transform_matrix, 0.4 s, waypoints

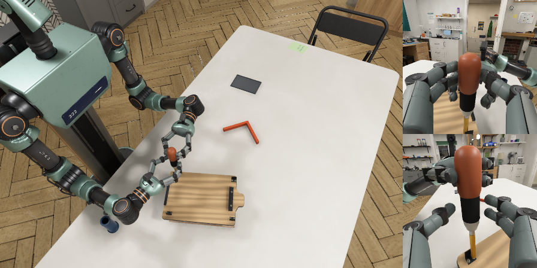R 501 -12 210, 13 99 -3, 99 -13 1, 44, tips 0 -31 145, 12 30 147, -12 30 146. L 500 3 258, 21 -98 2, -98 -21 0, 27, tips 0 21 145, 12 -23 146, -12 -23 146. Base. Camera 869 -334 1088, -32 46 -83, 86 51 -5
right matrix: -0.005 0.992 0.130 0.501 0.029 -0.130 0.991 -0.012 1.000 0.009 -0.028 0.210; gripper: 0.044; thumb: 0.000 -0.031 0.145; index: 0.012 0.030 0.147; middle: -0.012 0.030 0.146
left matrix: -0.001 -0.979 0.206 0.500 0.024 -0.206 -0.978 0.003 1.000 0.004 0.024 0.258; gripper: 0.027; thumb: 0.000 0.021 0.145; index: 0.012 -0.023 0.146; middle: -0.012 -0.023 0.146
base: 0.000 0.000 0.000

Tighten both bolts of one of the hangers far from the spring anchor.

right matrix: -0.003 0.986 0.168 0.500 0.029 -0.168 0.985 -0.012 1.000 0.008 -0.028 0.216; index: 0.012 0.030 0.146
left matrix: 0.001 -0.985 0.174 0.500 0.024 -0.174 -0.984 0.003 1.000 0.006 0.024 0.264; gripper: 0.013; thumb: 0.000 -0.010 0.130; index: 0.012 0.006 0.133; middle: -0.012 0.004 0.134
